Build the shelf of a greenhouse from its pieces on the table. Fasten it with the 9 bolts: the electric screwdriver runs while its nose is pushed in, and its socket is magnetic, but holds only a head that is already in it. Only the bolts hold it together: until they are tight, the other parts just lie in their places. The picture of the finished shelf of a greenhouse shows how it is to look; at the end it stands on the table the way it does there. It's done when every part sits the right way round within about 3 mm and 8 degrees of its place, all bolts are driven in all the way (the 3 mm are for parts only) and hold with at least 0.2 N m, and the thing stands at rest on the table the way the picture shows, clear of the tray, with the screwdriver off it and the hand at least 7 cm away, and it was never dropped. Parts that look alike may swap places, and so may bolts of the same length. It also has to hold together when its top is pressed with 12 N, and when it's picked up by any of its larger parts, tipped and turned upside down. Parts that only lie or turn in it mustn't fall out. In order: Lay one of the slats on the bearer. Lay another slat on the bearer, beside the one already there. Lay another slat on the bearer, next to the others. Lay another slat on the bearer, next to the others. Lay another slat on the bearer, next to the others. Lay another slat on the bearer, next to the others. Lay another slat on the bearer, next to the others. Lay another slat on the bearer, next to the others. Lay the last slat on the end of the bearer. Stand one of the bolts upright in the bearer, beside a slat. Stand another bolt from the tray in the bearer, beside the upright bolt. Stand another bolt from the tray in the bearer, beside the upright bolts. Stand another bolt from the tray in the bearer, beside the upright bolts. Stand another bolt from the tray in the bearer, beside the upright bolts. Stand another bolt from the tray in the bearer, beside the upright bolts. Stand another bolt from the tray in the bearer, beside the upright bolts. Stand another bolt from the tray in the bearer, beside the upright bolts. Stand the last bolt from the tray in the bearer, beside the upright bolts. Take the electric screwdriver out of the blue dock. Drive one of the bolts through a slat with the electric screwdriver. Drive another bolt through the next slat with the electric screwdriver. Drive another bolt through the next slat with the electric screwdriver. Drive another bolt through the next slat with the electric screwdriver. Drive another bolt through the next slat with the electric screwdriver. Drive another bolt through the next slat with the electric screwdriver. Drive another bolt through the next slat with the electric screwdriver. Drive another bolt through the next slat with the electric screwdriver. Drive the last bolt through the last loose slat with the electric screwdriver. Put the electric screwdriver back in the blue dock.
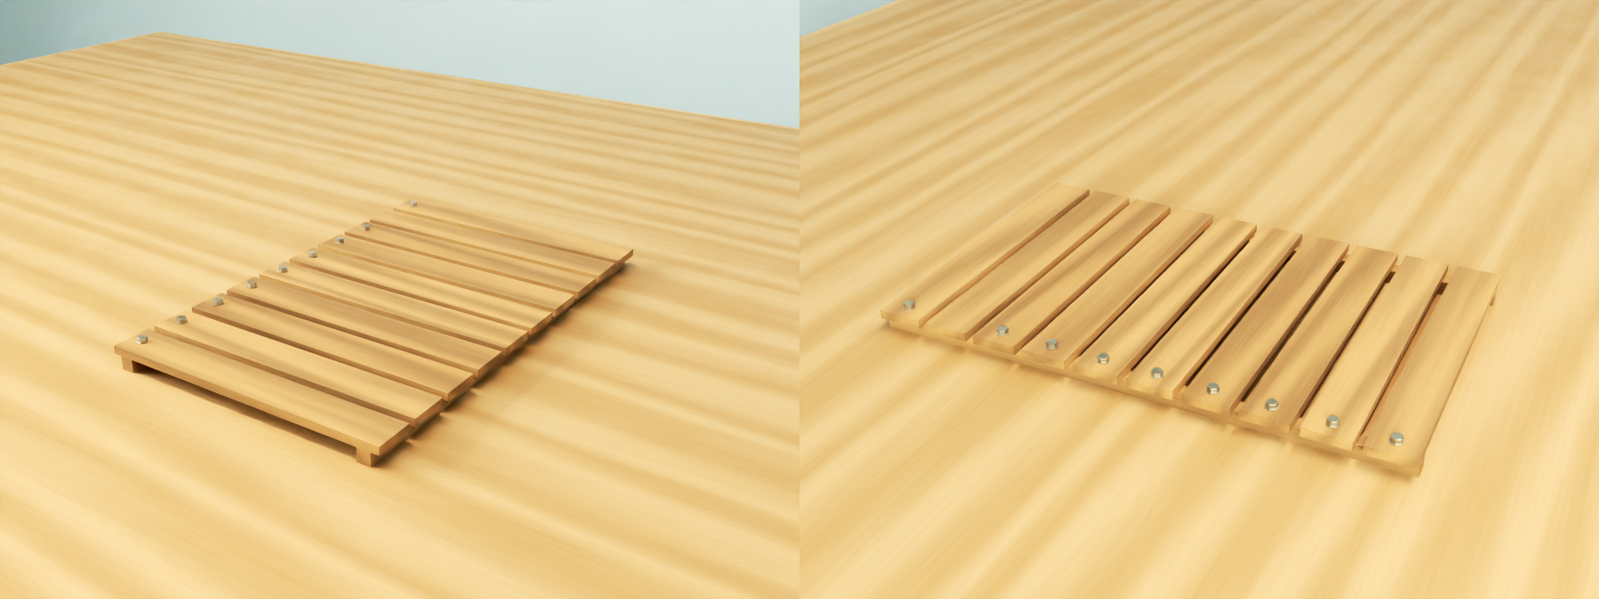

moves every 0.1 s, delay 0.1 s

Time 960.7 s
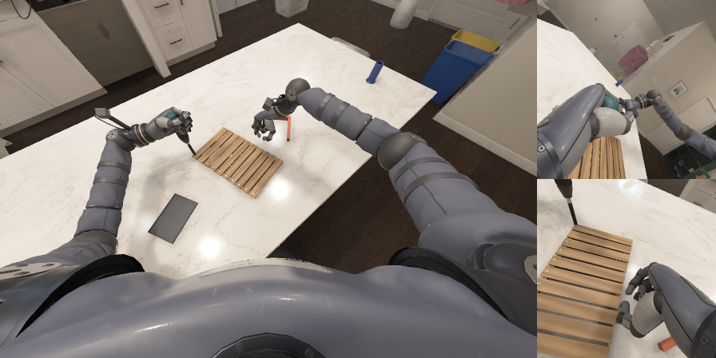C562 R494635362487592462428518568004t518533607i518561608m507544574r490541566l479539560e578587312 L444601347595497469469508405000t535435602i520463569m505464569r491469565l479471563e398614260

L500502500m500491486
L501502499
L501503499
L501504499t499494497
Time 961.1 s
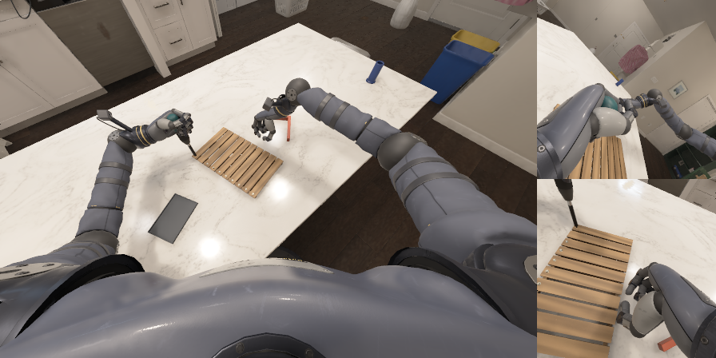C562 R494635362487592462428518568004t518533607i518561608m506544574r490541566l479539560e577587312 L444602347595497469469508405000t535434601i520463569m505464569r491469565l479471563e398614260

L501504500
L501504500499500500500
L501504500i502492486
L501505499
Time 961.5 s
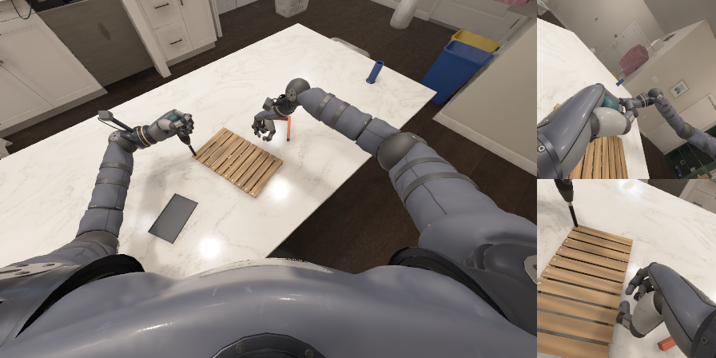C562 R494635362487592462428518568004t518533607i518561608m507544574r490541566l479539560e577587312 L444603347595498469469508405000t536435602i520463569m505464569r491469565l479471563e398615260

hold
L501504500
L501504500t498494497m500491486
hold
